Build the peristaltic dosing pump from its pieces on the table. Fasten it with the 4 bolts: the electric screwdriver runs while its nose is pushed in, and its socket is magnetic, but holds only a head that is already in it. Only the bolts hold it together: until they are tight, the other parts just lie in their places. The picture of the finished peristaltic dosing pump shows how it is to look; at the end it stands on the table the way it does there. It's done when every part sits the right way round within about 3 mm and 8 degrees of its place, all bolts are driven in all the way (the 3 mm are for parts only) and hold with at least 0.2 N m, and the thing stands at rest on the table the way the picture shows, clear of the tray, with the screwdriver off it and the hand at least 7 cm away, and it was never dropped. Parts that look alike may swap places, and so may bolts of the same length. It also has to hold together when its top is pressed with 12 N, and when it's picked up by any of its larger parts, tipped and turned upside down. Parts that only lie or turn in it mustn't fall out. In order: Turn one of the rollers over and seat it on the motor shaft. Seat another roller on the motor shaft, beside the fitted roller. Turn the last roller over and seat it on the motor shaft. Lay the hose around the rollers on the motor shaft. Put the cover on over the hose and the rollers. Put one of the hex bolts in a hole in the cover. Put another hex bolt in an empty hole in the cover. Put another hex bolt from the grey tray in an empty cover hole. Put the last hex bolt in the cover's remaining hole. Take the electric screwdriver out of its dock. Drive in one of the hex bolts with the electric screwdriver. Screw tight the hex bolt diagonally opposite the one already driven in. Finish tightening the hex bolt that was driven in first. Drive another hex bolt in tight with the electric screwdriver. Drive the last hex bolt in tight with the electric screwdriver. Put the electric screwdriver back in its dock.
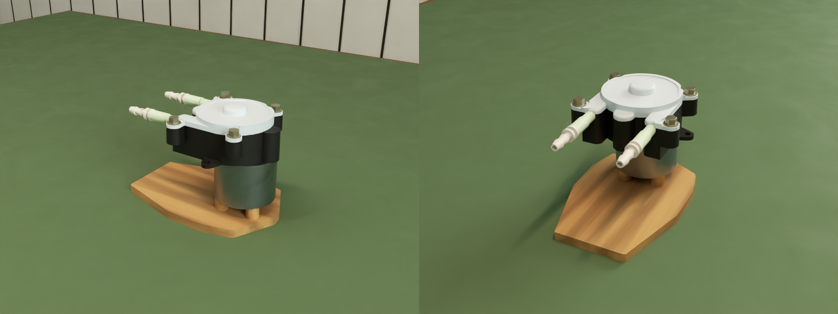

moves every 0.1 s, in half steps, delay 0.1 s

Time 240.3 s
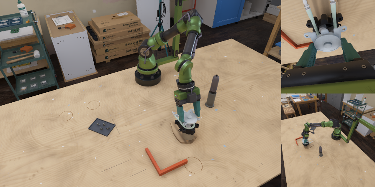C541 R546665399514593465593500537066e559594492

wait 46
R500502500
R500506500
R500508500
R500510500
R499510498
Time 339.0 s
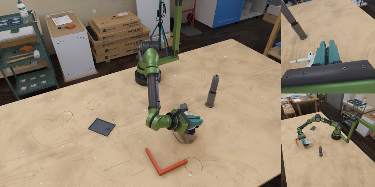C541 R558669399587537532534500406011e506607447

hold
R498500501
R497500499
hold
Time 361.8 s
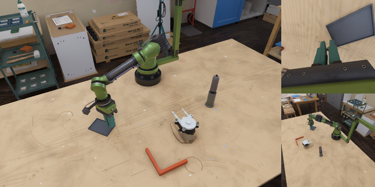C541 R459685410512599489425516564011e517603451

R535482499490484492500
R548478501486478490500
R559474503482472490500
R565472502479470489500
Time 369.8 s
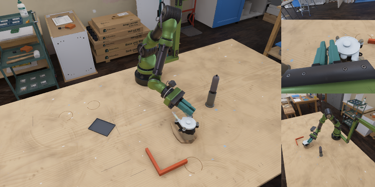C541 R552669411573531439435501424011e531582476

R500502500
R500504500
hold
hold
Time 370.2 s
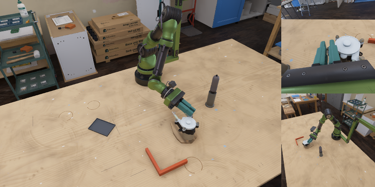C541 R553669411573531439435501424011e531582476

hold
hold
hold
hold
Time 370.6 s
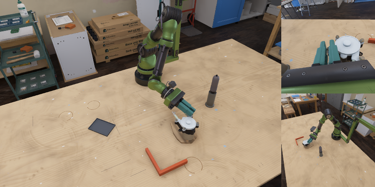C541 R553669411573531439435501424011e531583475

hold
hold
hold
hold
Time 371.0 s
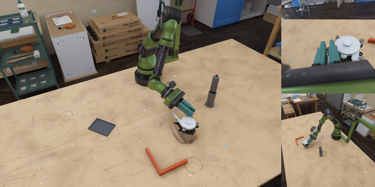C541 R553669411573531439435501424011e531583475

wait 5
R500504500
R500506500500500500515
R500504500500500500504
R498496501500500500514
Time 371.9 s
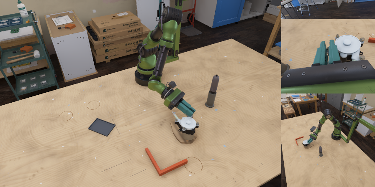C541 R553670411573531439435501424011e531583475

R494482506
R483468506502500503513
R476458510509500511500
R468456508513500518515
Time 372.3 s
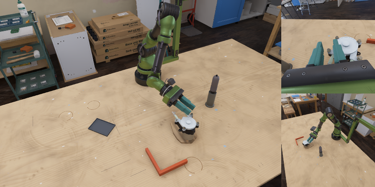C541 R550666412572534440436501423034e529580478

R465468505519500523500
R466478502523500526504
R466480498524500527500
R466480498524500527503
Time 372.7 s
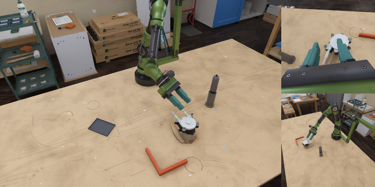C541 R543659413565554446436501423046e519570493

R464480499524500527500
R465482501522500528503
R469484500521500527500
R473486498519502523500
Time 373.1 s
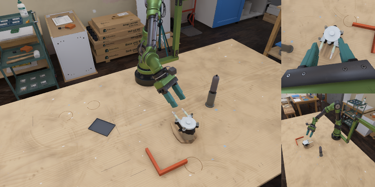C541 R535654413551575457436500423052e514567500

R480490498515502517500
R488494500511500510500
R494498501506500506500
R498500501501500502505
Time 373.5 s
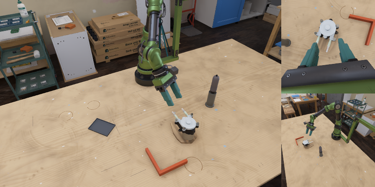C541 R531652412542584465435500424052e515567501

hold
hold
hold
R501500502500500500497
hold
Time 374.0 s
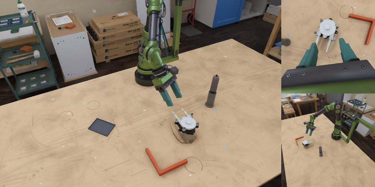C541 R531652412542584465435500424057e515567501

hold
hold
hold
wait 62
R508492505501500502500
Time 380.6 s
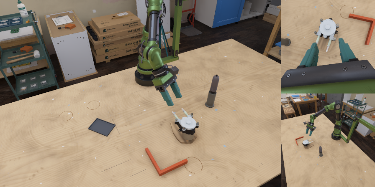C541 R531652413542584465435500424054e515567501

R517480513505500504500
R533474527507502507500
R548470539511502510500
R550474539512502511500
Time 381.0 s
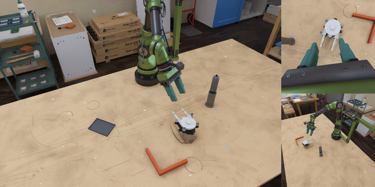C541 R537648417538587468435500424054e512566505

R543480532509502511500
R539486528508502509500
R538486526509502506500
R550486535511502510500
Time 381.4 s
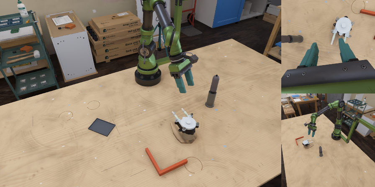C541 R547643424531591474434500425054e508565509

R566484546514502515500
R576488554516502518500
R581492558518502517500
R584496559518504517500
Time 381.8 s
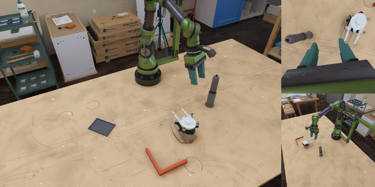C541 R561640434519597483433501426054e511566509

R586502559516504518500
R584508559516502518500e565516490
R574510555515502517500
R553508540512502511500
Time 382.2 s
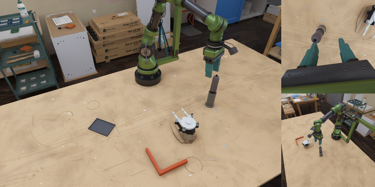C541 R579641447505600495431500428054e525568508

R536506527507502507500
R517502513
R507500503503500501500
hold
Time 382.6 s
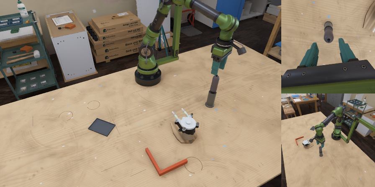C541 R586642452500600500430500429054e533571507

hold
hold
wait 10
R500504500500500500495
R500518500
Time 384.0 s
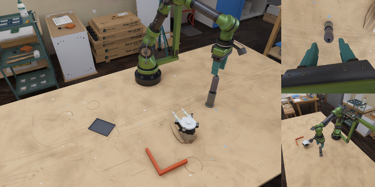C541 R586642452500600500430500429054e533571507

R499536498500500500492
R498558497
R500570496
R499574498
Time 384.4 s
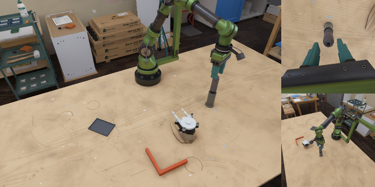C541 R586650452500600500430500429046e535572506

R499568498
R500548500
R500526500
R502514499
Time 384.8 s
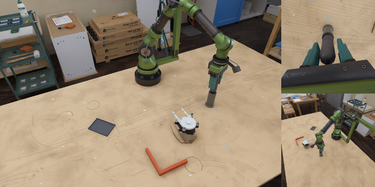C541 R586664451500600501430500429046e539575505

R502508499
hold
hold
R498500501500500500460
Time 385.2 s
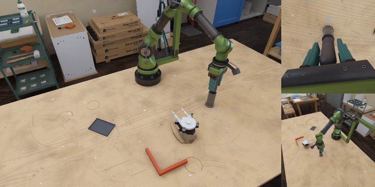C541 R586666451500600500430500429046e540575504

R500500500500500500460
R500500500500500500460
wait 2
R500500500500500500468
hold
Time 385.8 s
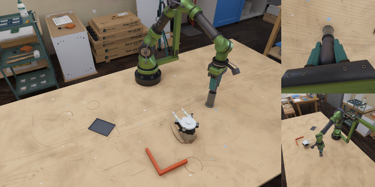C541 R586666451500600500430500429032e540575504

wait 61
R500492500
R500478500
R501454497
R499430498
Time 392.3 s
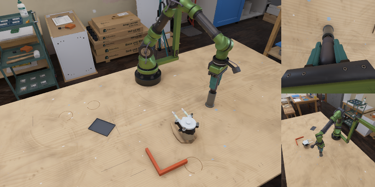C541 R586663451500600500430500429032e540575505

R499420498
R499424498
R499436498
R502448499
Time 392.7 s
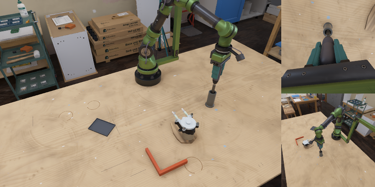C541 R586647451500600500430500429032e534572506

R499462494
R493474488
R482484471500502500500
R468488452
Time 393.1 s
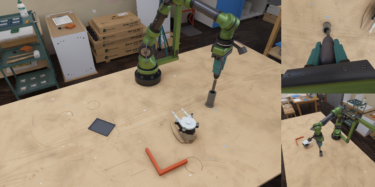C541 R585639449500600500430501429032e533571506

R456492433500502500500
R451494422500504500500
R446498418498504501500
R444498417498504501500
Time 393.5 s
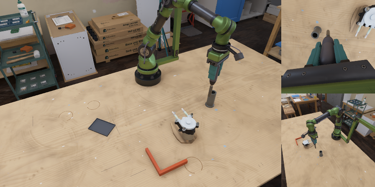C541 R575638434500600501428501431032e534573500

R441500417500504500500
R444502417499504498500
R445500416497504499500
R444498415498504501500
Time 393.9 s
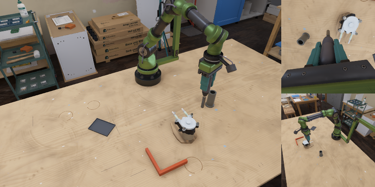C541 R562638415501600500426501433032e536577490

R448500421500504500500
R456502433
R468504452500502500500
R481508469
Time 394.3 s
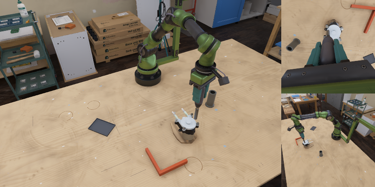C541 R552639399500600500424501435032e535584476

R492506486
R497502495
hold
hold
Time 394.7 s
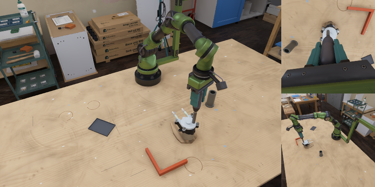C541 R550640396500600500424500435032e535587472

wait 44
R498502501
R499506503
R501508502
R502508499
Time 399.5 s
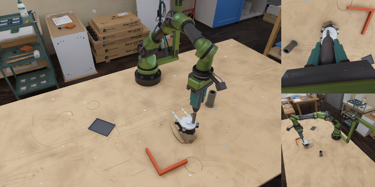C541 R550641397500600500424501435032e535586473

R499508498
R500506500
R500504500
R500502500
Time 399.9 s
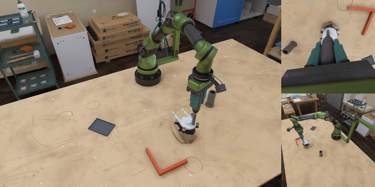C541 R550643396500600500424500435032e535587473

hold
R500502500
R500502500
R500502500
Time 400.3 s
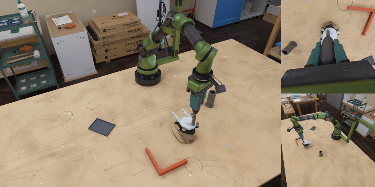C541 R550643396500600500424500435032e535587473

R500502500
R500504500
hold
R500506500
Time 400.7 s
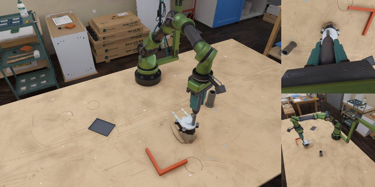C541 R550644396500600500424500435032e535587473

R499508498
R500498500
hold
R500500500
